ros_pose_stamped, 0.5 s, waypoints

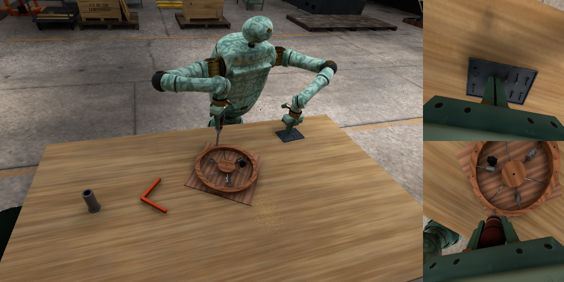R 396 -351 941, 8 5 -100, 50 -87 0, 35. L 464 106 785, 0 -2 -100, 20 98 -2, 2. Base. Camera 1128 -873 1631, -62 41 -66, 50 86 6
right_pose: {position: {x: 0.3964, y: -0.3505, z: 0.9414}, orientation: {x: -0.966, y: -0.256, z: -0.045, w: 0.012}}
right_gripper: {position: 0.0347}
left_pose: {position: {x: 0.4637, y: 0.1058, z: 0.7851}, orientation: {x: 0.101, y: 0.995, z: -0.010, w: 0.002}}
left_gripper: {position: 0.0017}
base: {forward: 0.0000, left: 0.0000, turn_left: 0.000}

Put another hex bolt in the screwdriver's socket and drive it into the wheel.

right_pose: {position: {x: 0.3970, y: -0.3505, z: 0.9382}, orientation: {x: -0.966, y: -0.256, z: -0.046, w: 0.013}}
right_gripper: {position: 0.0247}
left_pose: {position: {x: 0.4709, y: 0.0549, z: 0.8029}, orientation: {x: -0.100, y: 0.980, z: -0.169, w: -0.017}}
left_gripper: {position: 0.0004}
